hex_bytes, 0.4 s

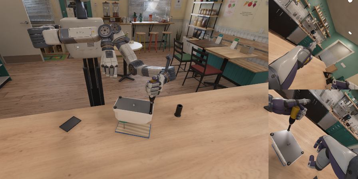R -97 327 606, 0 100 0, 24 0 -97, 17, tips 17 24 107, 17 70 108, 7 43 74, -10 40 66, -22 39 59. L 36 304 510, -97 0 -25, -25 2 97, 0, tips 66 -95 80, 22 -47 78, 5 -45 77, -11 -43 76, -29 -47 77. Base. Camera 687, 1 55 84, 100 -2 0

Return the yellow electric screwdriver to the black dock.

800800800800800800D1F8008008008008008008008008008008008008008008008547FE801800800800FFF800800800800800800800800800800800800800800800800800800
